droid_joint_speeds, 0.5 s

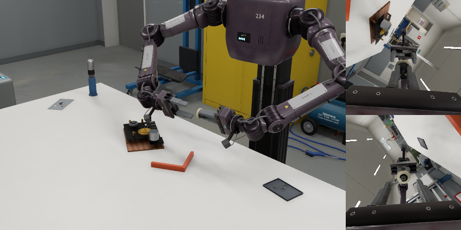R joints 54 55 -91 88 1 57 -6, 481 -72 185, 1 100 0, -50 0 -87, 59. L joints 53 48 -88 89 -2 49 -7, 479 5 185, 0 -100 0, 50 0 86, 15. Torso joints 742. Base. Camera 1733 850 842, -72 -57 -40, -62 79 -1

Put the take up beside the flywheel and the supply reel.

[0.08, -0.13, -0.11, 0.02, 0.06, -0.13, 0.05, 0.46, 0.00, 0.00, 0.00, 0.00, 0.00, 0.00, 0.00, 1.00, -0.001, 0.000, 0.000, 0.000]
